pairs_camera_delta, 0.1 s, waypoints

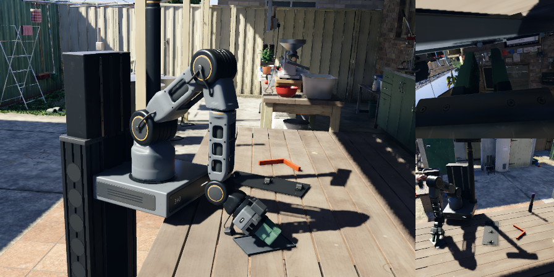R 175 263 1157, 74 64 -21, 43 -21 88, 20. Base. Camera 571, 3 -97 -25

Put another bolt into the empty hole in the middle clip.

position x=+0 y=+0 z=+0 rotation rx=+0.0 ry=-0.2 rz=+0.0 | base forward=+0 left=+0 turn_left=+0.0
